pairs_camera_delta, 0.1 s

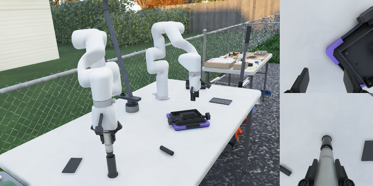R -135 188 982, 8 94 32, -99 4 14, 33. L 373 23 1575, 7 95 31, -51 31 -80, 67. Camera 677, -7 -94 -32

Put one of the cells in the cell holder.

R: position x=+1 y=+5 z=+2 rotation rx=-0.1 ry=+0.0 rz=+0.0 grip=-33 | L: position x=+16 y=-20 z=+36 rotation rx=-0.8 ry=-13.4 rz=-4.3 grip=-2
